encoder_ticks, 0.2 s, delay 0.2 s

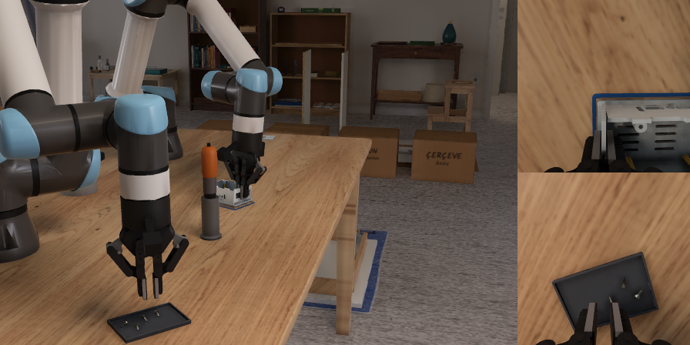R joints -43 11 121 132 90 17, 496 -641 76, 0 1 -100, -87 -50 0, 12. L joints 31 26 105 128 85 -84, 467 -11 44, -8 -5 -100, -90 43 5, 2. Camera 910 -1528 524, -25 93 -27, 97 26 0
1556,2173,3430,3555,3073,2240,12,2405,2345,3239,3504,3011,1094,2

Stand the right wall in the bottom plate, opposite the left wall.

1556,2173,3429,3554,3074,2241,12,2407,2343,3250,3522,3026,1096,0
